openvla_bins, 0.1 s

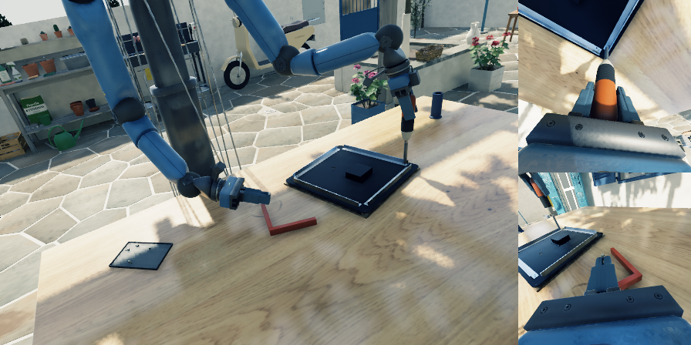R 19 72 906, 98 16 -13, -19 50 -84, 2. L 451 -180 960, 43 84 32, 48 -51 71, 39. Base. Camera 1342, -16 -86 -49

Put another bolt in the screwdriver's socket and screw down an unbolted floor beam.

128 128 128 128 128 128 14 128 128 128 128 128 128 80 128 128 128
